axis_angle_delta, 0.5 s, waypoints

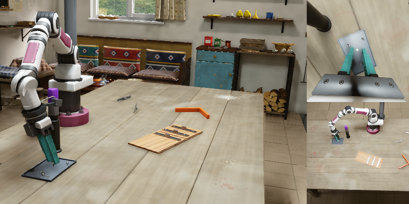R 186 -433 788, 22 19 -96, 89 -45 11, 26. Camera 752 -1339 1242, -26 93 -25, 96 28 4

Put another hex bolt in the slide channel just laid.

position: 0.2 0.2 0.1; rotation: -0.56 0.48 0.68 23.4
